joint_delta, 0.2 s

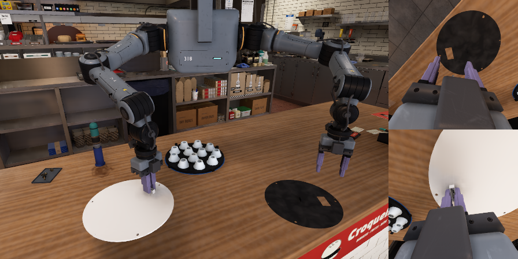R joints 71 34 -92 77 -74 -12 83, 531 -224 114, 0 0 -100, 75 -66 0, 11. L joints 74 55 -91 79 -70 -6 86, 530 404 154, 7 -3 -100, -46 -89 0, 62. Torso joints 494. Base. Camera 1196 -117 597, -92 6 -38, 7 100 0

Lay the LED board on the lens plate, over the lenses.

R500498500500502496503489 L502499499496499501497500 B467485463
